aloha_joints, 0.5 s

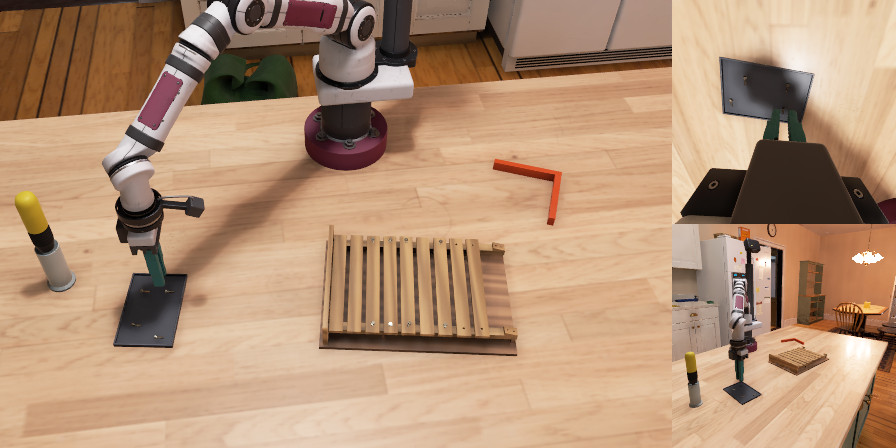R joints 46 54 72 -17 62 32, 348 -363 53, 0 0 -100, -100 8 0, 11. Camera 1131 -171 995, -67 9 -74, 13 99 0
[0.807, 0.950, 1.265, -0.292, 1.085, 0.555, 0.14]

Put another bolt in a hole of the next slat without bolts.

[0.805, 0.964, 1.272, -0.284, 1.057, 0.577, 0.14]
